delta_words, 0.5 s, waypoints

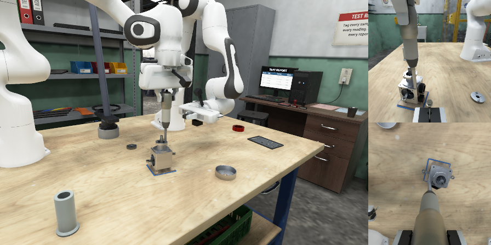R -54 132 741, -1 100 1, -75 0 -66, 38. L 21 228 865, -75 9 -66, -66 0 75, 2. Camera 389, 1 28 96, 100 -5 0

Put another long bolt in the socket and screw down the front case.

R down 4 tipaway 0 close 38 L left 12 up 1 near 7 tipnear 1 tipleft 2 close 2
